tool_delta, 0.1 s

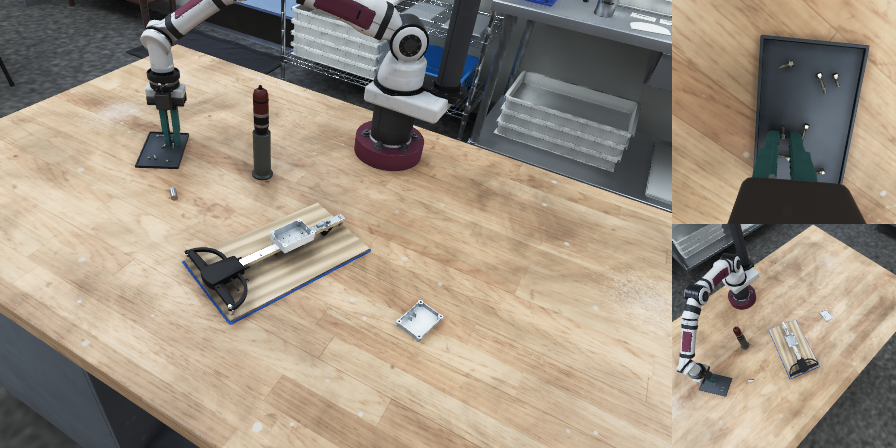R -341 673 1044, 0 100 -5, -100 0 -5, 10. Camera 1448, 5 66 75, 100 -8 0

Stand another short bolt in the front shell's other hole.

R500500500500500500499
